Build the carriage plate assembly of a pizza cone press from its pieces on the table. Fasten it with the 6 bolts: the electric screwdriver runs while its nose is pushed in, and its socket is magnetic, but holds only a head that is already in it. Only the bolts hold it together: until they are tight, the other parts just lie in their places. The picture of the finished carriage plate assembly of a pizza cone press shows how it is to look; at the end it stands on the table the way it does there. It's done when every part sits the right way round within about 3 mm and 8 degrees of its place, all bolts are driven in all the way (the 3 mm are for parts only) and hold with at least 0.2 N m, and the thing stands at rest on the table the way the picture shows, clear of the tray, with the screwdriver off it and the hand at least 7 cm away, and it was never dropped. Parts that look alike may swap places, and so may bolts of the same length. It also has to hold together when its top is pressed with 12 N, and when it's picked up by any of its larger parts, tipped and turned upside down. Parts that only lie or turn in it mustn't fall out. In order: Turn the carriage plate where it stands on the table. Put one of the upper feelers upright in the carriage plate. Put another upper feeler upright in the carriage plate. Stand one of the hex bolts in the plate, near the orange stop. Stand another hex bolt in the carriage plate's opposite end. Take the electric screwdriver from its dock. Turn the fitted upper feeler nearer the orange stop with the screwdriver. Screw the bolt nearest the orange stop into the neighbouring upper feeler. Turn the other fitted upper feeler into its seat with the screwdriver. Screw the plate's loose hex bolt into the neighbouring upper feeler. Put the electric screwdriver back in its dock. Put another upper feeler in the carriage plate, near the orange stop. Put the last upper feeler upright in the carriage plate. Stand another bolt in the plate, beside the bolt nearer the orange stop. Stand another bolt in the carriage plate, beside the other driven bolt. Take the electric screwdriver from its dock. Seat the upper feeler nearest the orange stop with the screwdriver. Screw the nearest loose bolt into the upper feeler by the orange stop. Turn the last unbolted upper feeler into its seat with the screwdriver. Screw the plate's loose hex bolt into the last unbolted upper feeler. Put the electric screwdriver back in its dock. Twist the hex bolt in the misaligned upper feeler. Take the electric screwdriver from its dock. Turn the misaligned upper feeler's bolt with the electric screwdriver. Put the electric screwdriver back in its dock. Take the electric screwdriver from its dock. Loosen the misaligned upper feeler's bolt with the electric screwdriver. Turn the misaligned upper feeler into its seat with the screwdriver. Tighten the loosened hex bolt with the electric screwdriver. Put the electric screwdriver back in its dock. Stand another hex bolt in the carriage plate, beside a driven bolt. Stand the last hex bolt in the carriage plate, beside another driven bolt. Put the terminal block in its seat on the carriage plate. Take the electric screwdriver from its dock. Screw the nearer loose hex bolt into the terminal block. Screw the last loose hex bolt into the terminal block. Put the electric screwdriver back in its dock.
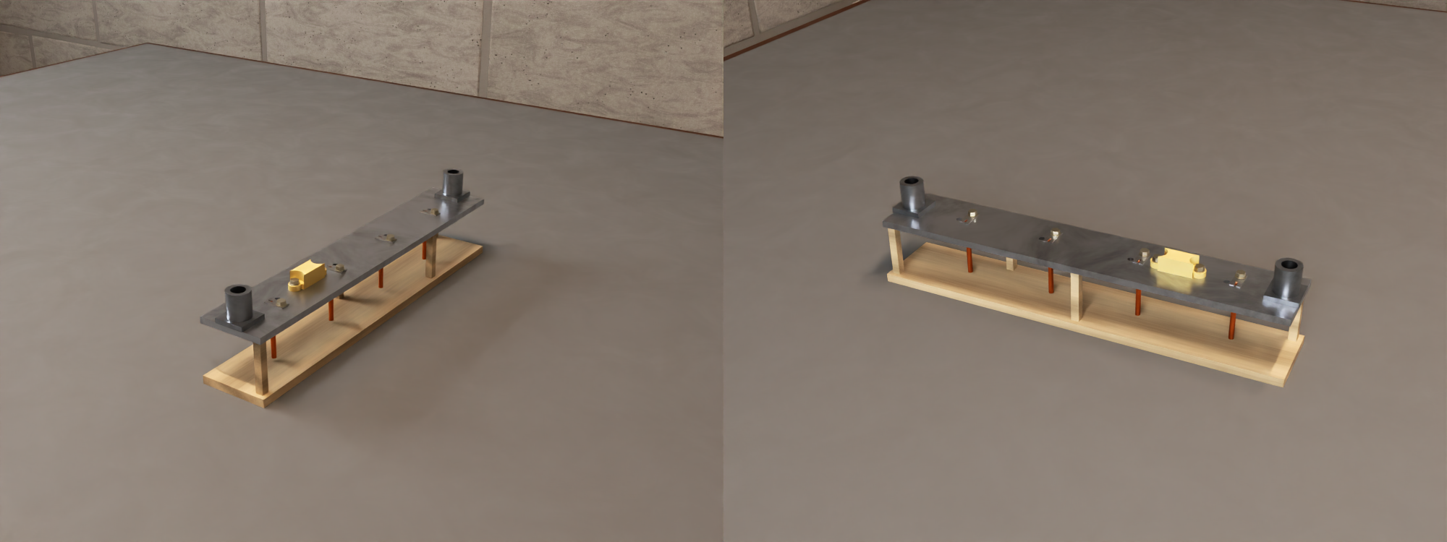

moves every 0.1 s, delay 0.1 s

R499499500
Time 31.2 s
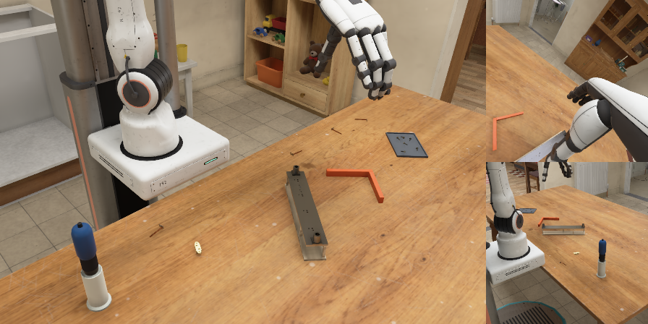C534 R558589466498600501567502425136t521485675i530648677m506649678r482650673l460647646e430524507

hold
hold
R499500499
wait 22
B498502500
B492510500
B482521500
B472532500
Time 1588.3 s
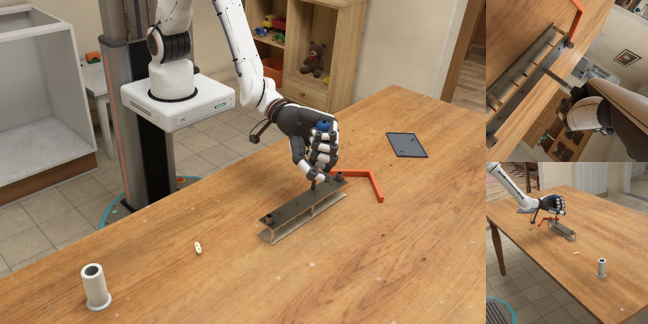C534 R545640447500518402599517503000t549592645i529559590m508555591r486551585l468549581e470536557

R494497501500515500500
R494498502500515500500l500507490
R493498503500514500500
R493498504500514500500
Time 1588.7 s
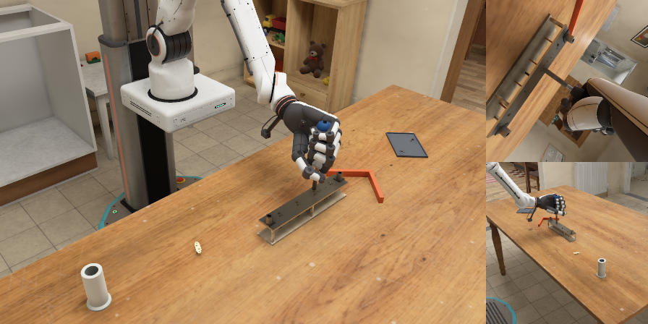C534 R541639448479518404597517482000t549592645i529559590m508555591r486551585l468549581e474537560

R493498504500515499500
R493498504500515500500i499501495
R493496504500515500500
R493496505500515500500
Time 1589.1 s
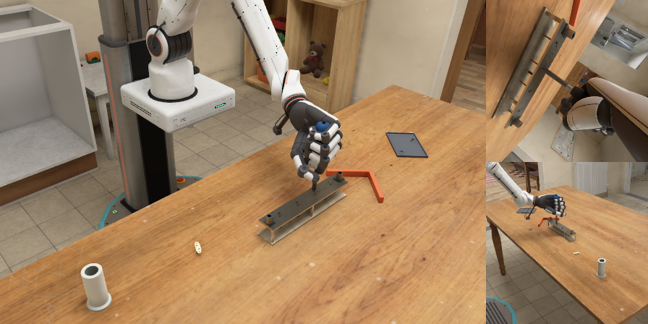C534 R537640449459518411591517462000t549592645i529559590m508555591r486551585l468549580e479539561

R494497505500515500500
R494497505500515499500
R494497505500515499500
R495497506500515500500r499510496
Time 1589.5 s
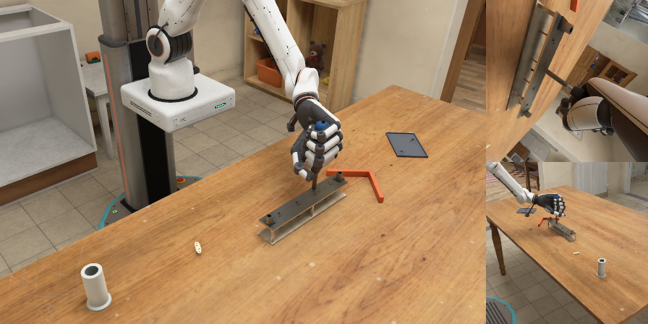C534 R533639451442518420582517445000t549592645i529559590m508555591r486551585l468549580e484541562

R495498506500515500500
R496497507500515500500
R496497508500515500500l501507490
R496497508500515500500
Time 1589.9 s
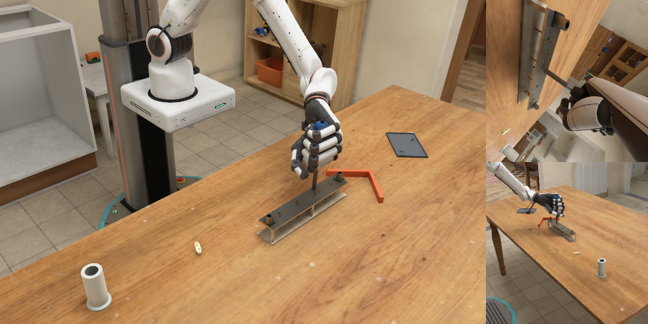C534 R529639455425518437566518427000t549592645i529559590m508555591r486551585l468549580e490545561

R497498507500515499500i500501495
R498498507499515499500
R498497507499515500500l500507491
R498497507500515500500
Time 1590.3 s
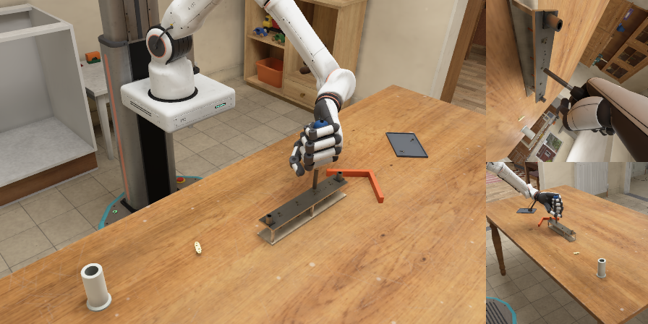C534 R527639459413519455548517414000t549592645i529559590m508555591r486551585l469549580e495551559

R498497507500515500500
R499498507500515500500
R499499508499515500500m499512497
R499498507499514500500
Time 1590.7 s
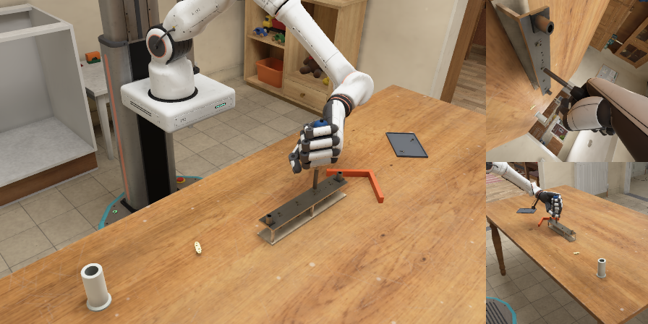C534 R526639463405519475529518406000t549592645i529559590m508555591r486551585l468549580e501558557

R499498505500514500500
R499498503500511500500
R499498503499508500500
hold
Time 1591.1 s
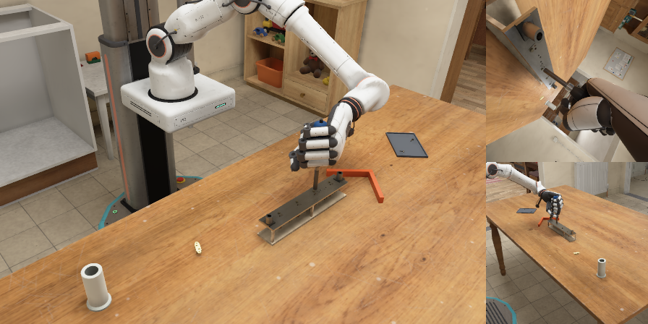C534 R525639467402519492512518402000t549592645i529559590m508555591r486551585l468549580e505566553

hold
R499499500500501500500
hold
R499498500500500499500
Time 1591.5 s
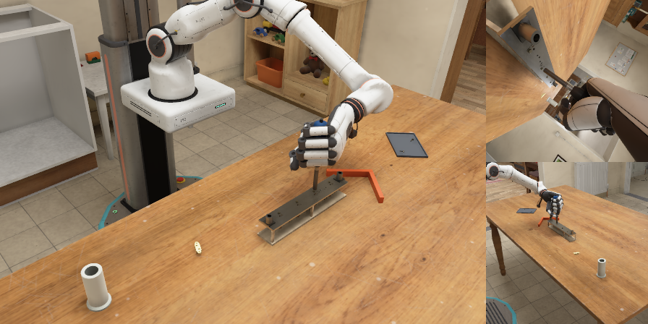C534 R525639468402518497506518402000t549592645i529559590m508555591r486551585l468549580e506568553

hold
hold
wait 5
Rl501508492
hold
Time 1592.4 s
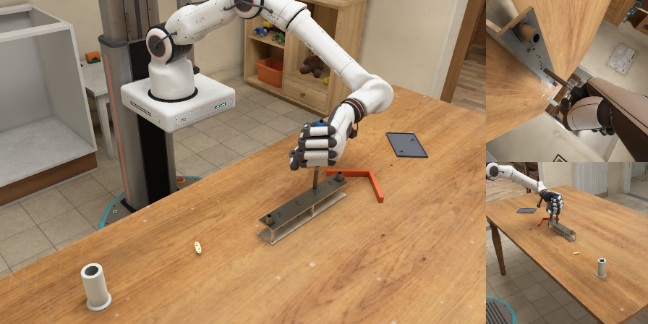C534 R525639468402518497506518402000t549592645i529559590m508555591r486551585l468549580e506568553

hold
hold
Rl500507491
hold
hold
hold
hold
hold
Rm500511496
hold
Rr498510496
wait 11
Rl500507490
Ri499501496r499510495
R499499500
R498500501
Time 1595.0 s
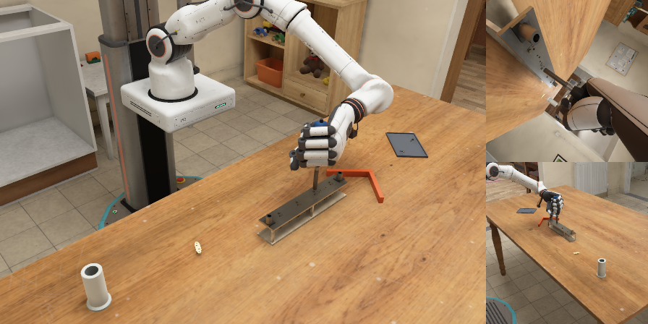C534 R525639468402518497506518402000t549592645i529559590m508555591r486551585l468549580e506568553

R498500502
R498500502499500499500
R499500502m499512497
R499500501
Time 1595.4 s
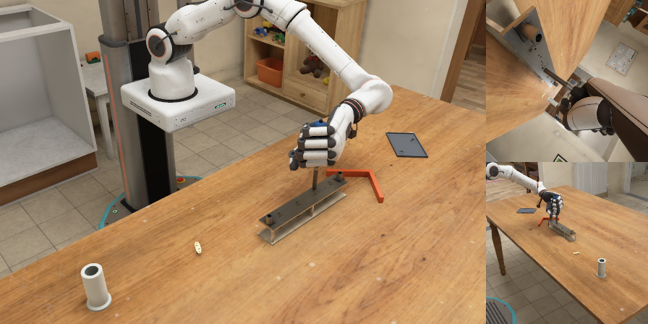C534 R525639468402518497506517402000t549592645i529560590m508555591r486551584l468549580e506568553

Rr498511496
R499499500500501499500
Ri500500495
hold
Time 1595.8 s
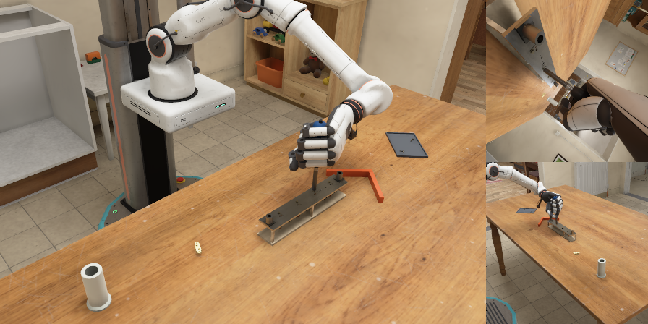C534 R525640468402518497506517402000t549592645i529560590m508555591r486551584l468549580e506568553

hold
R498499500l501507491
R497499499500499499500
R498499499
R499500500
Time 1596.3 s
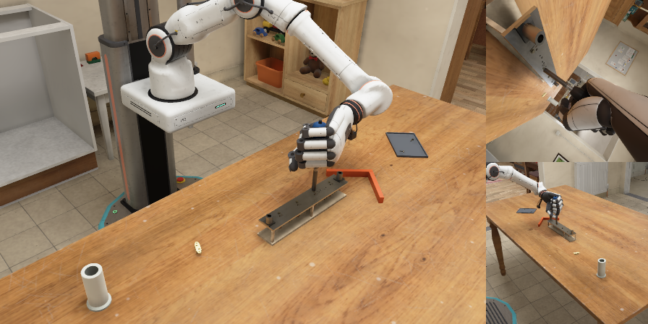C534 R524640468402518497506517402000t549592645i529559590m508555591r486551585l468549580e506568553

hold
R499500500
R499500500l500507491
R499500501
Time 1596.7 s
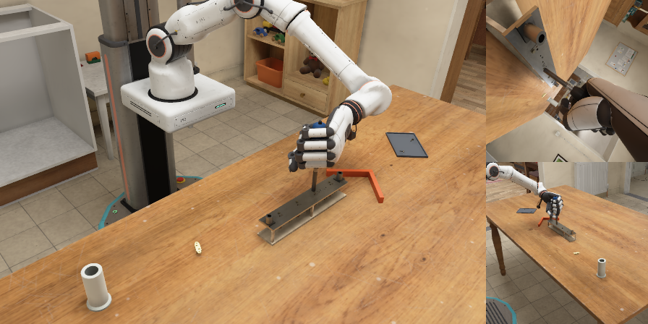C534 R524640468402518497506517402000t549592645i529559590m508555591r486551585l468549580e506568553

hold
hold
R498499501
hold
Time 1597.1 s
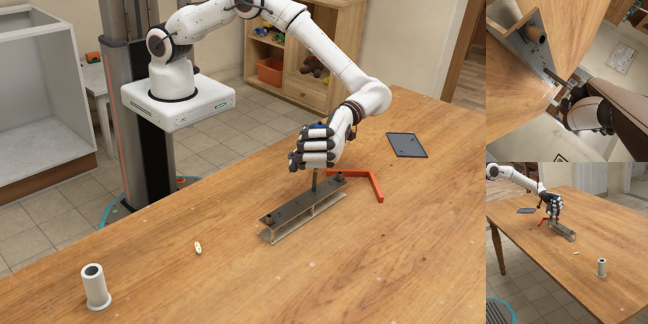C534 R524641468402518497506517402000t549592645i529559590m508555591r486551585l468549580e506568553

R498499500r499511496
hold
R498500500m499511496
R499500500
